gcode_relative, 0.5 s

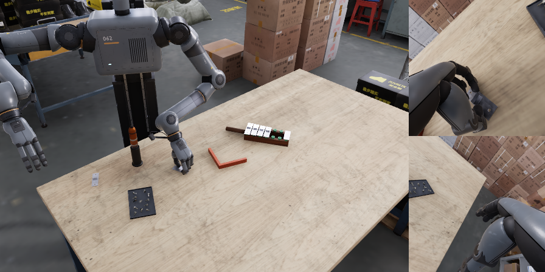R 556 -322 259, 0 0 -100, 87 50 0, 96, tips 17 -13 122, 29 106 123, 6 107 125, -18 107 121. L 423 178 1, 0 0 -100, -87 -50 0, 13, tips 17 -26 107, 26 -66 109, 6 -44 75, -13 -40 67. Base. Camera 1529 95 991, -80 13 -59, 17 99 -1

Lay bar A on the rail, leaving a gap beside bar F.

T2 G91 G1 X1.4 Y-0.8 Z0.8 A0.0 B0.0 C0.0 S6.5
T2 M100 (thumb) -0.1 -3.7 0.0
T2 M100 (index) -0.7 5.5 0.2
